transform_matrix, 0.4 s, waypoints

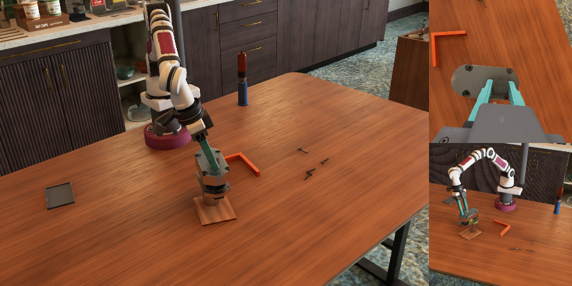R 476 -149 181, 12 30 -95, 92 -40 -1, 30. Camera 1208 -676 737, -70 52 -49, 61 79 -5
matrix: 0.379 0.918 0.118 0.476 0.869 -0.397 0.296 -0.149 0.319 -0.010 -0.948 0.181; gripper: 0.030

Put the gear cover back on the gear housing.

matrix: 0.379 0.918 0.117 0.476 0.869 -0.397 0.297 -0.149 0.319 -0.011 -0.948 0.173; gripper: 0.000
